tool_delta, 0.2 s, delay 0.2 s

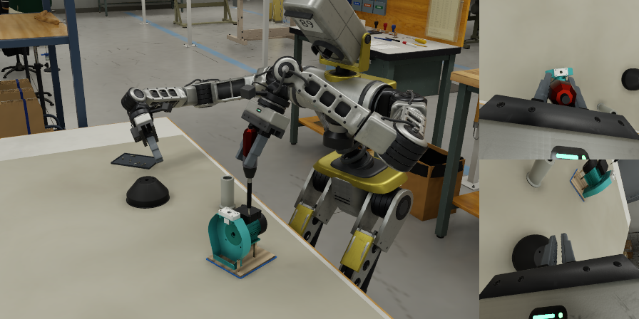R -234 591 1456, 42 64 -64, 1 -71 -71, 10. L 17 447 1100, -43 87 -23, -46 0 89, 30. Base. Camera 724, 0 38 93, 100 -1 0

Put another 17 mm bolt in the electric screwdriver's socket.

R478430445530496451501 L500500499500500500490 B500500500
